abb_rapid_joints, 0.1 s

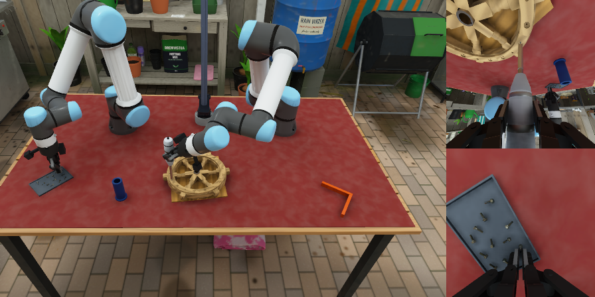R joints -50 6 137 144 90 -158, 404 -626 30, -1 -1 -100, -95 -31 1, 5. L joints 24 28 87 101 41 -108, 489 -119 199, -45 -63 -64, 81 -59 1, 37. Camera 1388 25 1001, -76 5 -65, 3 100 4
T_ROB_R: MoveAbsJ [-49.8,6.4,137.1,143.5,90.1,-158.0], vmax, fine, tool0;
T_ROB_R: g_MoveTo 4.8;
T_ROB_L: MoveAbsJ [24.2,27.6,87.1,101.0,41.2,-108.2], vmax, fine, tool0;
T_ROB_L: g_MoveTo 37.1;

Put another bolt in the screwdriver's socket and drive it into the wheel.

T_ROB_R: MoveAbsJ [-50.1,6.9,136.8,143.7,90.1,-158.2], vmax, fine, tool0;
T_ROB_R: g_MoveTo 7.4;
T_ROB_L: MoveAbsJ [24.2,27.7,87.3,101.3,41.2,-108.2], vmax, fine, tool0;
T_ROB_L: g_MoveTo 27.2;
